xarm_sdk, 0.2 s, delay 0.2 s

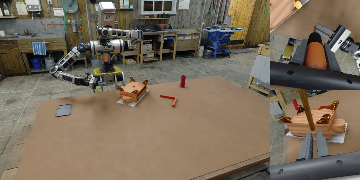R 407 -74 881, 26 95 -15, 97 -26 0, 10. L 412 -59 1061, 0 0 -100, 0 -100 0, 33. Base. Camera 1610 -195 1407, -86 25 -44, 29 96 0
right.set_servo_cartesian([407.0, -74.0, 881.4, -179.7, -81.5, 74.6])
right.set_gripper_position(80)
left.set_servo_cartesian([411.8, -58.8, 1061.1, 179.9, -0.1, 0.0])
left.set_gripper_position(257)
base.move(0.0, 0.0, 0.0)

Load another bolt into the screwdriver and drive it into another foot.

right.set_servo_cartesian([408.6, -126.1, 874.9, -158.8, -72.0, 52.0])
left.set_servo_cartesian([420.4, -47.0, 1074.4, 179.9, -0.1, 0.0])
left.set_gripper_position(3)
base.move(0.1, 0.0, 0.0)
